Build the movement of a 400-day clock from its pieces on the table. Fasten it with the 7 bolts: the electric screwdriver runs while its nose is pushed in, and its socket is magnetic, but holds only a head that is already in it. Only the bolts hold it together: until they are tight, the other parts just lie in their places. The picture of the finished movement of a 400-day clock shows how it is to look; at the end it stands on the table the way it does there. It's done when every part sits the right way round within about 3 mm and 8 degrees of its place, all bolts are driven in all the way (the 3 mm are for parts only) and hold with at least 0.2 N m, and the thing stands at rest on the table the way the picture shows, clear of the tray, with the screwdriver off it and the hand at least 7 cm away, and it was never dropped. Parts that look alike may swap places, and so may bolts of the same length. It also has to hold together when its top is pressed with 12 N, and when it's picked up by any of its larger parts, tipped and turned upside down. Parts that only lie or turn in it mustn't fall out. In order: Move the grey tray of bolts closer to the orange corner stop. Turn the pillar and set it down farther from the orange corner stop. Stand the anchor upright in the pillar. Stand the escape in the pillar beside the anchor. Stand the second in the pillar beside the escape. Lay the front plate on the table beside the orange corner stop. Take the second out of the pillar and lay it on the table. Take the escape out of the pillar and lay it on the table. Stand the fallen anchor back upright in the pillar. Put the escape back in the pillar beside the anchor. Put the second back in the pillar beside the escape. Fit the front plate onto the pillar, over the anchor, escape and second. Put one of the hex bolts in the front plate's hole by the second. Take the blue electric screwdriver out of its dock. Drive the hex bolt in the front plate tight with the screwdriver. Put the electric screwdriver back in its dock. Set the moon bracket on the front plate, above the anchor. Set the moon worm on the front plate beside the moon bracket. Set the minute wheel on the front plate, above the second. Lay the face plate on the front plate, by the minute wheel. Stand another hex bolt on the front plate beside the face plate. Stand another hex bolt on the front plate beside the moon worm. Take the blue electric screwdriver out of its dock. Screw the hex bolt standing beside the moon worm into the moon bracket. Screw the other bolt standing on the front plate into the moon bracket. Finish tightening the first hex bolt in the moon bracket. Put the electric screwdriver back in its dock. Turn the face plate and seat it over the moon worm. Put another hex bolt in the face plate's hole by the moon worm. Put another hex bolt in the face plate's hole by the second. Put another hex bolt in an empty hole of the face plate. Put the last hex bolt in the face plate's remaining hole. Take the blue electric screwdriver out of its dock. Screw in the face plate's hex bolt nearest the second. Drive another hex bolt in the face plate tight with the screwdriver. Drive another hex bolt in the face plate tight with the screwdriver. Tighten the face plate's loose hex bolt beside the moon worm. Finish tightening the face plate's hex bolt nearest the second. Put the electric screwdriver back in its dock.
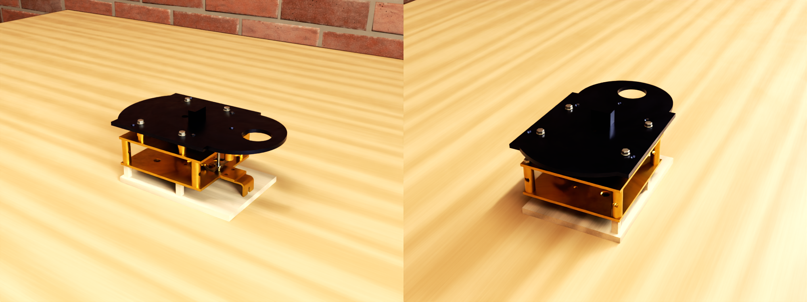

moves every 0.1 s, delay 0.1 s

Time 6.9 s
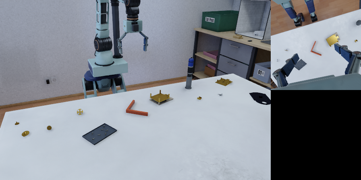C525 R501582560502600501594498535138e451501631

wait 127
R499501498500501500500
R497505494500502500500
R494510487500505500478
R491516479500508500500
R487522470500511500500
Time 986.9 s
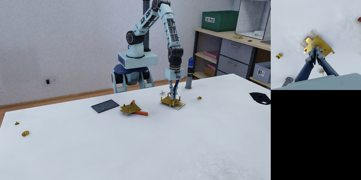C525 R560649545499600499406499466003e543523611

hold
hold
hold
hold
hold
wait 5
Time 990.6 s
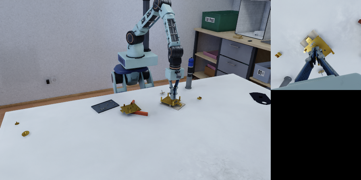C525 R560649545499600499407499463003e545523612

R500500500500495500500
R500501500
hold
hold
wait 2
Re506503502
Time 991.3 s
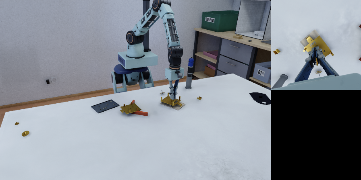C525 R560649545500600498411499454003e544523612

hold
hold
hold
hold
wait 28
R500501499501500500500
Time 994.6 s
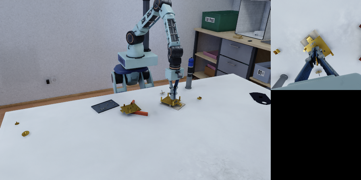C525 R560649545500600499411499454003e546524613

R499500499503500498500
R499500498505500496500
R498501498506500495500
R499501498506500495500
R499501498505500496500
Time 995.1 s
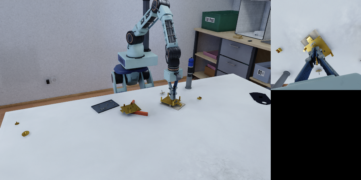C525 R560649544505600507411508455003e543525608

R499500499504500497500
hold
hold
hold
hold
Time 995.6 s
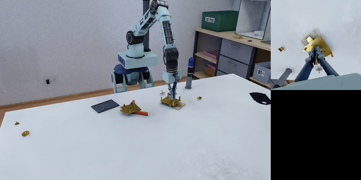C525 R559649544509599511412513455003e540527605

Re504502500
hold
hold
hold
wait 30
R501501500498500502500
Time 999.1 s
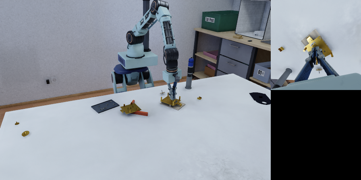C525 R559649544509599511412513455003e541527605

R501501501496500504500
R501501502494500505500
R501501502494500504500
R501501502495500504500
R501500501496500504500
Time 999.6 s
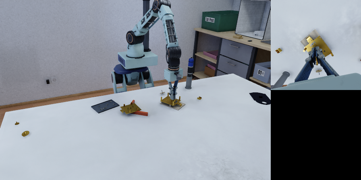C525 R560649545503600503411504454003e544525610

R501500501
hold
hold
hold
Re505501502
